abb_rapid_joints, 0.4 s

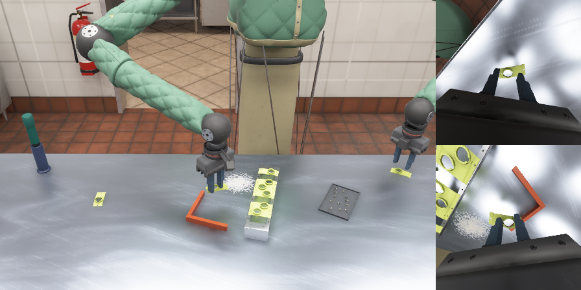R joints 60 50 -87 105 -115 75 17, 689 -244 95, 0 -1 -100, 66 -75 1, 25. L joints 49 73 -93 119 56 -60 2, 489 416 39, 0 -1 -100, 80 59 0, 37. Torso joints 849. Base. Camera 1618 -223 877, -83 -1 -56, -1 100 0
T_ROB_R: MoveAbsJ [59.5,49.7,-87.3,104.9,-115.4,75.4,16.6], vmax, fine, tool0;
T_ROB_R: g_MoveTo 25.0;
T_ROB_L: MoveAbsJ [49.5,73.3,-93.2,119.3,55.9,-60.5,1.9], vmax, fine, tool0;
T_ROB_L: g_MoveTo 37.2;
Set_torso [848.8];
Set_base [0.0,0.0,0.0];

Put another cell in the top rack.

T_ROB_R: MoveAbsJ [58.1,41.5,-85.4,103.1,-118.0,79.4,42.2], vmax, fine, tool0;
T_ROB_R: g_MoveTo 19.2;
T_ROB_L: MoveAbsJ [49.5,73.2,-93.2,119.3,55.9,-60.5,2.0], vmax, fine, tool0;
